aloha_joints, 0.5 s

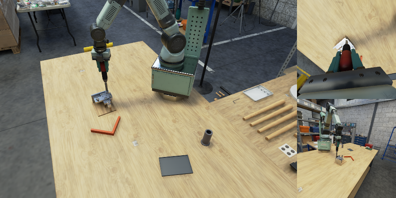R joints 54 24 -2 118 -2 38 -73, 224 -378 245, -3 -3 -100, -31 95 -2, 31. Camera 1030 166 841, -71 -24 -66, -32 95 1
[0.946, 0.417, -0.037, 2.056, -0.039, 0.665, -1.270, 0.33]

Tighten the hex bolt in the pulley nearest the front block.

[0.959, 0.428, -0.028, 2.058, -0.024, 0.661, -1.285, 0.00]
